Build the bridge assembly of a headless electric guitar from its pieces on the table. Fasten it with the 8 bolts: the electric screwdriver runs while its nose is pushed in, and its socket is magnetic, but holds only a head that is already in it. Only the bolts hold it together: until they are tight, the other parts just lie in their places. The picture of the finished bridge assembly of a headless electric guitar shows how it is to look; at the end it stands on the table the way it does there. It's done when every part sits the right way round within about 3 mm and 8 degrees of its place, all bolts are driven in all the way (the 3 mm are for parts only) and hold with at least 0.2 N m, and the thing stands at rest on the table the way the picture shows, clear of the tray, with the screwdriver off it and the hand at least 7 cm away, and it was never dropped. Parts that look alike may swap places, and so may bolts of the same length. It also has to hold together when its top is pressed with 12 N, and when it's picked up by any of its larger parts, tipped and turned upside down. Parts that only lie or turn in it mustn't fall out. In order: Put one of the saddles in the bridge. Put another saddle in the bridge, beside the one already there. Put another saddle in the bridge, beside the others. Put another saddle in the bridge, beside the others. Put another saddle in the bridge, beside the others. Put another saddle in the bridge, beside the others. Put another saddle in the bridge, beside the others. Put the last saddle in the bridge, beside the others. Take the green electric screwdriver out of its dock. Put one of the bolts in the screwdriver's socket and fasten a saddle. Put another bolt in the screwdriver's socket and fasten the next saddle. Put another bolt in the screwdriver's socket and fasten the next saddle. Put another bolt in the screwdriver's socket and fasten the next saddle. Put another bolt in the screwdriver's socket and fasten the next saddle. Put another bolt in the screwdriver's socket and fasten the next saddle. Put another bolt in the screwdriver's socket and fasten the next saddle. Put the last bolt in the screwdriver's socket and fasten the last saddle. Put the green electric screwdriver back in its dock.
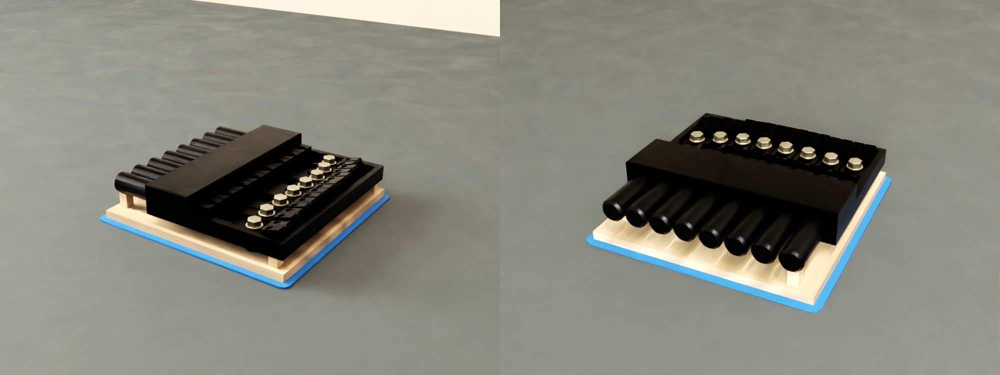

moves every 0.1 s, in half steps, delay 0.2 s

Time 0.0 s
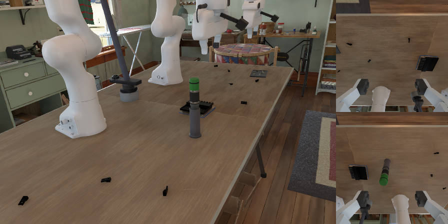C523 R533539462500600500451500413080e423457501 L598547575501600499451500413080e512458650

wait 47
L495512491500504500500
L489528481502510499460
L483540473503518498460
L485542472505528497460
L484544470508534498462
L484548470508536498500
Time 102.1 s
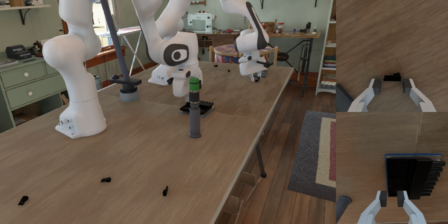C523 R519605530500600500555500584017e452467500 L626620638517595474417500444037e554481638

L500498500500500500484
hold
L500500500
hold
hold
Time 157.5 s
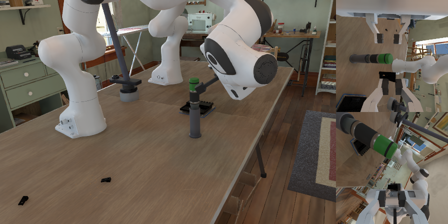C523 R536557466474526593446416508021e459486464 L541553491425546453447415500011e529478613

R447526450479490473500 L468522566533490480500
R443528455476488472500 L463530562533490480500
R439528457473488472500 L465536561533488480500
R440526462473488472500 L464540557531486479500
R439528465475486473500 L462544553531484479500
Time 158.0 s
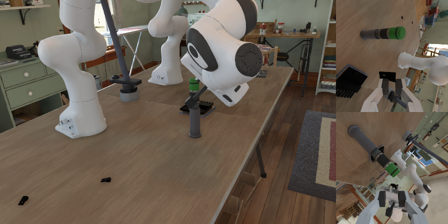C523 R522563452477548585426435517021e451477467 L534558509438568461437427474011e518467624

R437530466474484476500 L463550548529484478500
R437532466474484476500 L465554542526484477500
R437530466474484476500 L465558540526484477500
R435528467472482477500 L467560539526482477500
R436528468472480477500 L473564537525480476500
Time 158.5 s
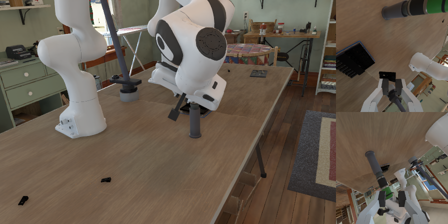C523 R505571442481570569410459518021e441468474 L525571522457586473432450447011e511464629

R436530471473480479500 L477568532525480476500
R434530472471480480500 L482570527522480475500
R434524472472480482500 L484570524522480475500
R434524472471480483500 L488572519518482475500e480520459
R433528470471478483500 L490576515516484476500
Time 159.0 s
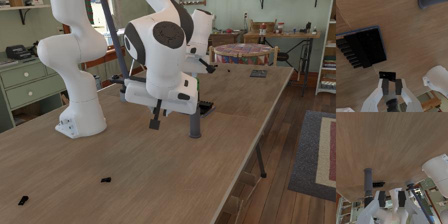C523 R488579434487588547402482507021e430461483 L519588530481598488436479426011e507466623

R430526470472478484500 L493576511514486480500
R429524468471478487500 L494572506510488485500
R433522466469478488500 L496564505504494491500
R435526467470478490500 L497552502500498496500
R435524467473480490500 L498530501
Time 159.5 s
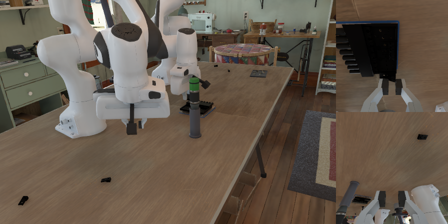C523 R470586426495598521401497489021e422458490 L516607533499600500445500416011e502474610

R434522468477484493500 L498510501500500500500
R437516466484488496500 L500500500
R443512467489492497500
R462506476
hold
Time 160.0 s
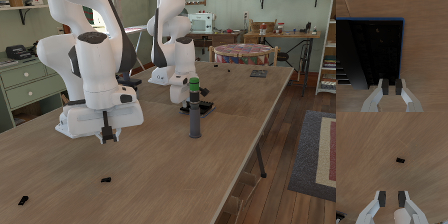C523 R453591417500600502404500473021e418458489 L516613533500600500445500416011e502476608

R499502498
hold
R500500500
hold
hold
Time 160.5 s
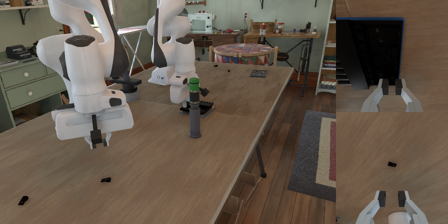C523 R449592415500600500404500473021e418458488 L516613533500600500445500416011e502476608

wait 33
L497500499
L497502499
L497506499
L500506500
L500506500
L502504499
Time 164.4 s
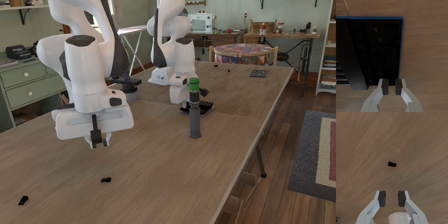C523 R449592415500600500404500473021e418458488 L516614533500600500445500416011e502477607

L502504499
L502504499
hold
L500504500
hold
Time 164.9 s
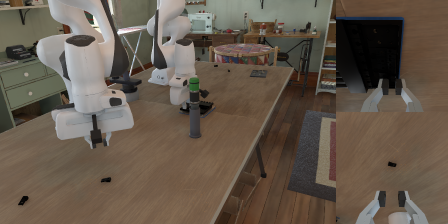C523 R449592415500600500404500473021e418458488 L516615533500600500445500416011e502477607

L500504500
L500504500
hold
hold
hold
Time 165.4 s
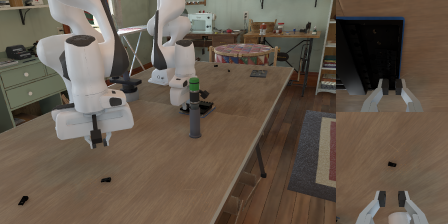C523 R449592415500600500404500473021e418458488 L516616533500600500445500416011e502478606

hold
L500502500
Le514500501
hold
hold
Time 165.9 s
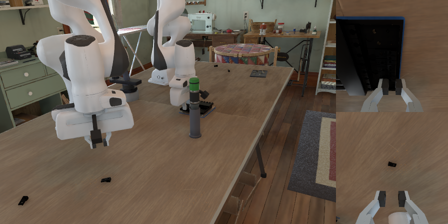C523 R449592415500600500404500473021e418458488 L516616533500600500445500416011e503478606

hold
L500500500
hold
hold
hold
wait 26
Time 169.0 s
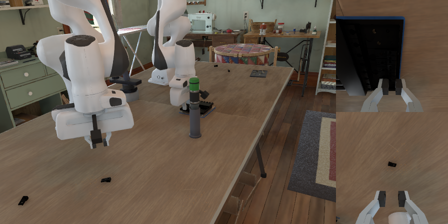C523 R449592415500600500404500473021e418458488 L516616533500600500445500416011e504478606

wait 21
L500500500500500500515
L500500500500500500506
hold
hold
R499500498
R496500489499496498500
R492500475499488498500 L500496500
R494492466501480497500 L499476498
